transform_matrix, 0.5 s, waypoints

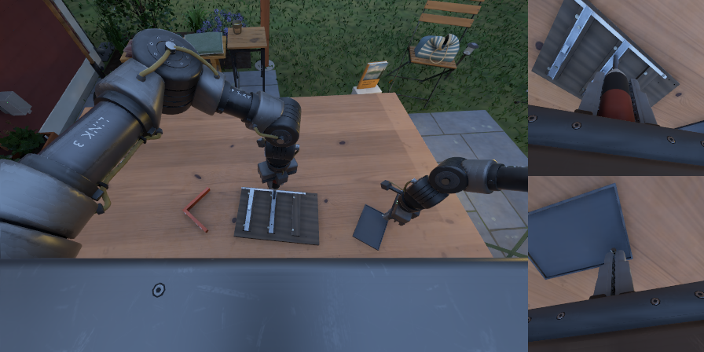R 363 -460 35, 0 0 -100, 82 -57 0, 2. L 440 -40 152, 1 1 -100, 34 -94 -1, 31. Base. Head 0 60. Camera 116 0 762, 50 0 -87, 0 -100 0
right matrix: 0.568 0.823 -0.003 0.363 0.823 -0.568 0.002 -0.460 0.000 -0.003 -1.000 0.035; gripper: 0.002
left matrix: 0.940 0.341 0.010 0.440 0.341 -0.940 0.009 -0.040 0.012 -0.005 -1.000 0.152; gripper: 0.031
base: 0.000 0.000 0.000
head: -0.001 1.048

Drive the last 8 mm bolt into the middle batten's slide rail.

right matrix: 0.568 0.823 -0.004 0.363 0.823 -0.568 0.002 -0.458 -0.001 -0.005 -1.000 0.047; gripper: 0.000
left matrix: 0.940 0.341 0.009 0.439 0.341 -0.940 0.008 -0.040 0.011 -0.004 -1.000 0.147; gripper: 0.010
head: 0.001 1.046
